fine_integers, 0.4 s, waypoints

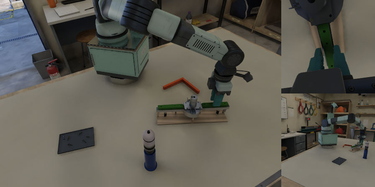R 184 502 92, 1 0 -100, -95 -32 0, 23. Camera 799 422 670, -68 -28 -68, -32 94 -7
18398,50243,9221,25512,-18316,109,2282

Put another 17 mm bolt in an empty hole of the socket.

22090,47351,12005,24918,-19821,-650,1283
